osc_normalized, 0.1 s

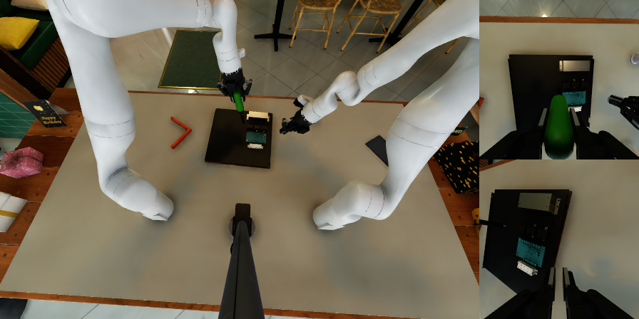R 416 -173 91, 10 45 -89, 17 -89 -43, 11. L 476 42 217, 0 -17 -99, -7 -98 17, 31. Camera -98 3 805, 45 2 -89, 5 -100 0

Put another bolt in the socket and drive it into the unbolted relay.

[-0.003, -0.132, -0.004, -0.018, 0.081, -0.179, 0.75, 0.021, -0.092, -0.003, 0.064, -0.005, 0.001, 0.49]
